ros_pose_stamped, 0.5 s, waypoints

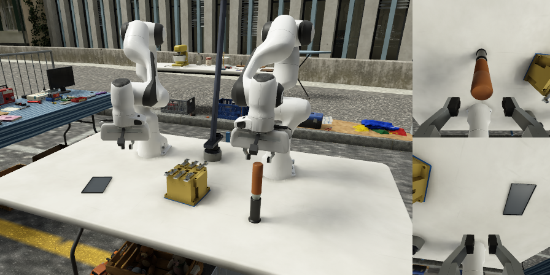R 452 -226 211, -7 -7 -100, 42 -91 3, 20. L 474 345 258, 0 0 -100, 0 -100 0, 60. Camera 1435 523 689, -87 -34 -35, -36 93 0
right_pose: {position: {x: 0.4516, y: -0.2256, z: 0.2105}, orientation: {x: 0.975, y: 0.215, z: -0.041, w: 0.026}}
right_gripper: {position: 0.0197}
left_pose: {position: {x: 0.4738, y: 0.3450, z: 0.2583}, orientation: {x: -1.000, y: 0.000, z: 0.000, w: 0.000}}
left_gripper: {position: 0.0604}

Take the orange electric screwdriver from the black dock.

right_pose: {position: {x: 0.4774, y: -0.3214, z: 0.2148}, orientation: {x: 0.985, y: 0.174, z: 0.001, w: 0.005}}
left_pose: {position: {x: 0.4740, y: 0.3451, z: 0.2588}, orientation: {x: -1.000, y: 0.000, z: -0.001, w: 0.000}}
